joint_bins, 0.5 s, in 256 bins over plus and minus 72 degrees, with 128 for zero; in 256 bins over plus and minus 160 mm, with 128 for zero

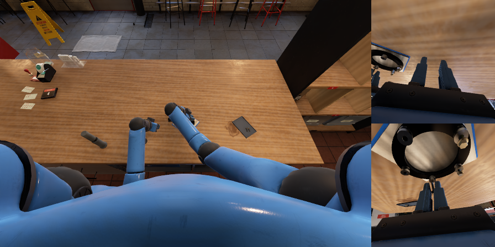R joints -35 28 59 -35 -94 100, 554 -41 59, 23 -53 -81, 91 42 -2, 11. L joints 3 -7 110 11 -78 -23, 485 195 75, 43 -16 -89, 34 94 0, 28. Torso joints 699. Base. Head 0 62. Camera 95 0 846, 47 0 -88, 0 -100 0

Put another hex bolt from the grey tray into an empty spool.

128 125 133 128 131 130 0 128 128 128 128 128 128 77 128 128 128 128 128 128
